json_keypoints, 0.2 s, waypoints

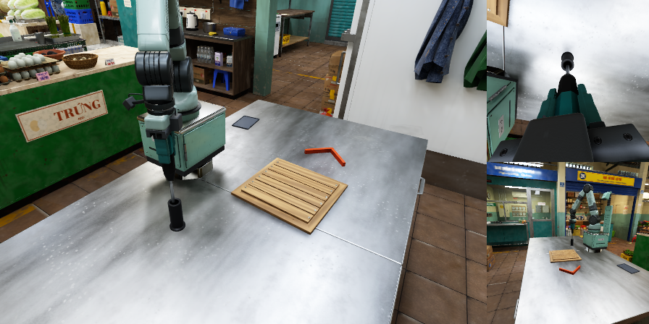R 197 -278 257, 1 0 -100, 42 -91 0, 32. Camera 711 -725 649, -45 72 -53, 84 54 2
{"arm": {"points": [195.8, -278.0, 376.7, 185.6, -254.1, 256.7, 207.5, -301.2, 256.7]}}

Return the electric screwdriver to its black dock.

{"arm": {"points": [196.1, -277.1, 347.9, 188.0, -257.7, 227.9, 205.7, -295.8, 227.9]}}
